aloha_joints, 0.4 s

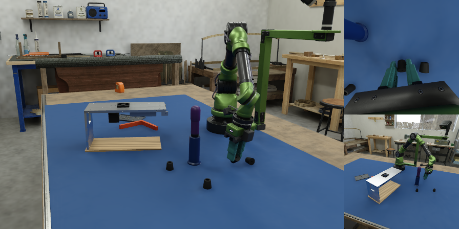R joints -65 35 3 100 -27 63 -48, 182 366 40, 5 -17 -98, -97 -26 0, 25. Camera 768 1223 473, -36 -89 -27, -93 38 1
[-1.129, 0.615, 0.049, 1.741, -0.475, 1.100, -0.839, 0.26]

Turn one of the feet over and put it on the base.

[-1.111, 0.816, 0.211, 1.482, -0.878, 1.573, -0.803, 0.17]
